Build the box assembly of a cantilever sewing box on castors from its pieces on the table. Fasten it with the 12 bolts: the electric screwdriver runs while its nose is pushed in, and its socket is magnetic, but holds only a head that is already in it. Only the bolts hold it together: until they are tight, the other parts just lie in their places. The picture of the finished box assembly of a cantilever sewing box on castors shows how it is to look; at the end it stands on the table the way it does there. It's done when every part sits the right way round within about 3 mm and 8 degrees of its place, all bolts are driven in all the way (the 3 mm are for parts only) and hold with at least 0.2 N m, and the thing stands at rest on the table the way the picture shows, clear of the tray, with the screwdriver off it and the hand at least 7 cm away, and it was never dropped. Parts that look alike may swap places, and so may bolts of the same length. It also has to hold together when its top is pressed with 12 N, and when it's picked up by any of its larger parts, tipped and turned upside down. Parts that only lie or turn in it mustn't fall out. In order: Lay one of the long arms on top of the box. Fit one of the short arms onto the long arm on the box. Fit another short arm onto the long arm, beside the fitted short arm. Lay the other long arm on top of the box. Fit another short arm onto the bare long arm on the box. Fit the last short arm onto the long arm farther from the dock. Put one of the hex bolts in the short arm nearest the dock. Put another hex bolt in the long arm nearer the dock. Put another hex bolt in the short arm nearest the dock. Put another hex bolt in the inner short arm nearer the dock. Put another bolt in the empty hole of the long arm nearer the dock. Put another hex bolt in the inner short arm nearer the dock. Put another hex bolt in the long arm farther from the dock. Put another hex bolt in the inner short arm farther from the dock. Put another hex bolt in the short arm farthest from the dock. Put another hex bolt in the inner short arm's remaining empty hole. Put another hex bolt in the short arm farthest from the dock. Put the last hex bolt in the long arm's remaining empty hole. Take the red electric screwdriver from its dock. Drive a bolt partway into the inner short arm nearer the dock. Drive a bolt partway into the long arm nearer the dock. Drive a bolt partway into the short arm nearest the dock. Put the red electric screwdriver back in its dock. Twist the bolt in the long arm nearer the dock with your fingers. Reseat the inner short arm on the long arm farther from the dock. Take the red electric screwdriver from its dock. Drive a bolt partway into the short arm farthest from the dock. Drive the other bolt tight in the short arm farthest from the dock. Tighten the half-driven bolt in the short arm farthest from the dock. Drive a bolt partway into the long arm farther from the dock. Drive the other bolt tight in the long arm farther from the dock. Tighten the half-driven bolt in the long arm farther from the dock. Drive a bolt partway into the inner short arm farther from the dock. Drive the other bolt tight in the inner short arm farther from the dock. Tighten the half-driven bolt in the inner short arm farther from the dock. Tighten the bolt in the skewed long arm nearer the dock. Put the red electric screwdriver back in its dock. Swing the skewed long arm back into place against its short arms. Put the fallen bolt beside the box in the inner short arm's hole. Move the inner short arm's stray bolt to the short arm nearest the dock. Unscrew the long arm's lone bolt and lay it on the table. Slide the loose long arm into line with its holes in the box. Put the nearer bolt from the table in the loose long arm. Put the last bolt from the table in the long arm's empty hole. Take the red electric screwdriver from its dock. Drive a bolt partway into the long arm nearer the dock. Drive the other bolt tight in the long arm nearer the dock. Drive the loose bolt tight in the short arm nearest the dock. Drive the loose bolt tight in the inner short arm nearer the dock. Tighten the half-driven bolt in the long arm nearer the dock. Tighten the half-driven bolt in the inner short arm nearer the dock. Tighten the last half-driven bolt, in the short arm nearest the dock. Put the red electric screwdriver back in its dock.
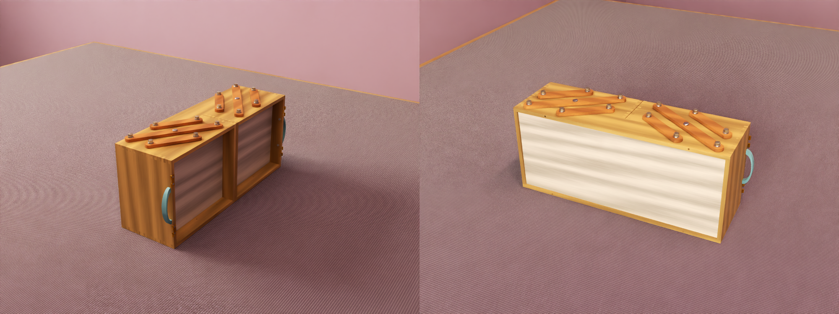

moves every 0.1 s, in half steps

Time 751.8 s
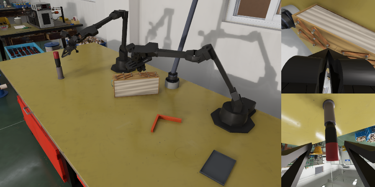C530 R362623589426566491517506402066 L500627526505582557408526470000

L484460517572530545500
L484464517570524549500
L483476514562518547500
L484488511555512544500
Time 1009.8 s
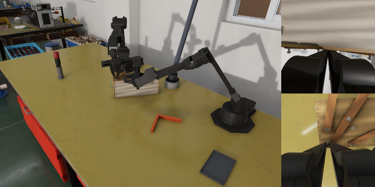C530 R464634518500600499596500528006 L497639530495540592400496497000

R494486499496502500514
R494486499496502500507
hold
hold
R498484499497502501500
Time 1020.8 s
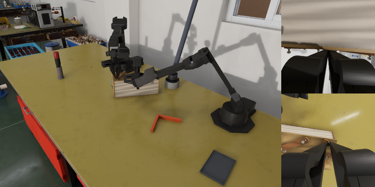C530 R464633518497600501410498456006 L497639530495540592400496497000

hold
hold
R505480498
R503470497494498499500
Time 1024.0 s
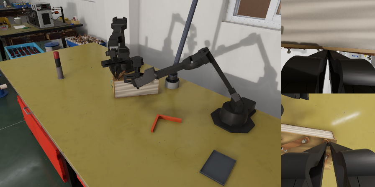C530 R464633518498600501411499455006 L497639530495540592400496497000

R495488498497466501500
R495488498497456501500
R495488498497452501500
R495488498497452501500
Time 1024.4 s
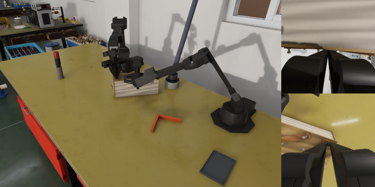C530 R464633518498600501420499440006 L497639530495540592400496497000

R495488498497452501500
R495488498497452501500
R495488498497450501500
R495488498497450501500
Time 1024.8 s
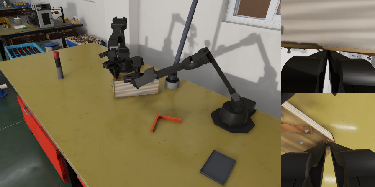C530 R464633518498600501443499418006 L497639530495540592400496497000

R495488498497450501500
R495488498496452500500
R495488498496452500500
R495488498496452500500
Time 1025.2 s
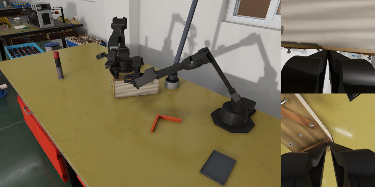C530 R464633518498600501469500405006 L497639530495540592400496497000

R494488499497452501500
R494488499497452501500
R494486499496452500500
R496486500496452500500
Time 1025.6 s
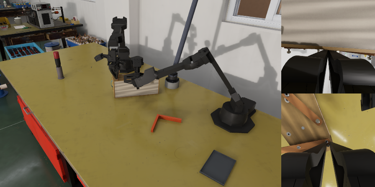C530 R464633518498600500497500400006 L497639530495540592400496497000

R496486500496452500500
R496486500497452501500
R496486500497450501500
R496486500497450501500
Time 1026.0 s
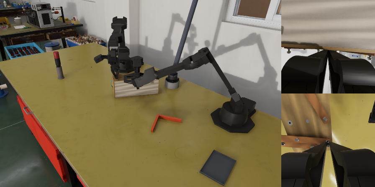C530 R464633518498600500525500403006 L497639530495540592400496497000

R496486500496456500500
R496486500496470500500
hold
hold
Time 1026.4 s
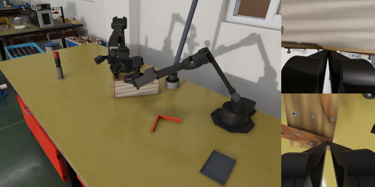C530 R464633518498600499544500410006 L497639530495540592400496497000

hold
hold
hold
hold
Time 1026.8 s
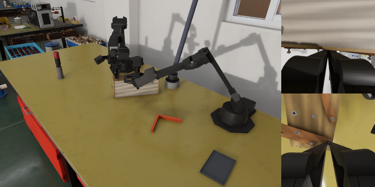C530 R464633518498600499544500410006 L497639530495540592400496497000

hold
hold
hold
hold
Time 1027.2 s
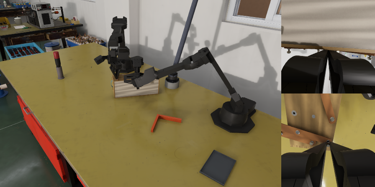C530 R464633518498600499544500410006 L497639530495540592400496497000

hold
hold
hold
hold
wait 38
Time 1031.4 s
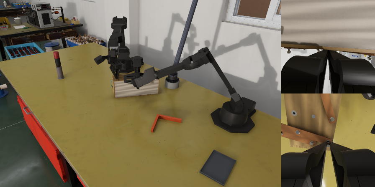C530 R464633518498600499544500410006 L497639530495540592400496497000

hold
hold
hold
hold
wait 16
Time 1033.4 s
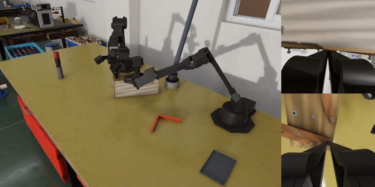C530 R464633518498600499544500410006 L497639530495540592400496497000

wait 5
R496484500
hold
R496482500
R496478500
R496476500
R496474500
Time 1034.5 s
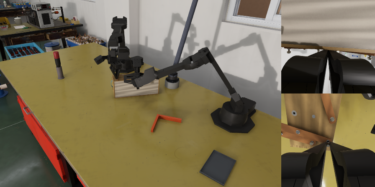C530 R464633518498600499544500410006 L497639530495540592400496497000

hold
R496472498
hold
R497470497
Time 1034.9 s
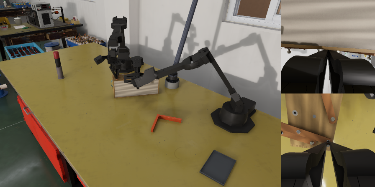C530 R463633518498600500544501410006 L497639530495540592400496497000

hold
hold
hold
hold
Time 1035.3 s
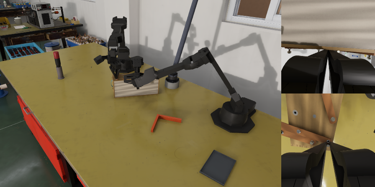C530 R463633519498600501544502410006 L497639530495540592400496497000

hold
hold
hold
hold
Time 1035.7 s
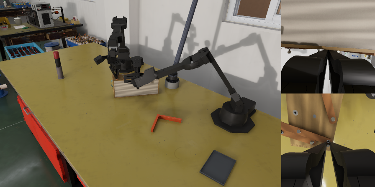C530 R463633519498600501544502410006 L497639530495540592400496497000

hold
hold
hold
hold
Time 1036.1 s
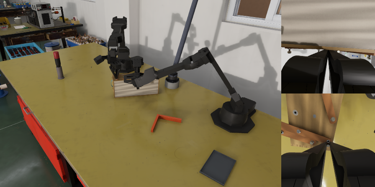C530 R463633519498600501544502410006 L497639530495540592400496497000

hold
hold
hold
hold
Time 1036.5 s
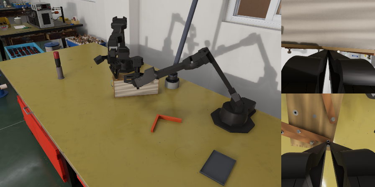C530 R463633519498600501544502410006 L497639530496540592400496497000

hold
hold
hold
hold
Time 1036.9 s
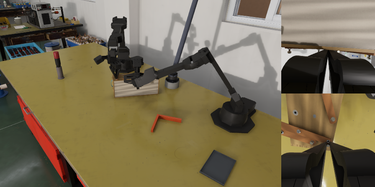C530 R463633519498600501544502410006 L497639530496540592400496497000

hold
hold
hold
hold
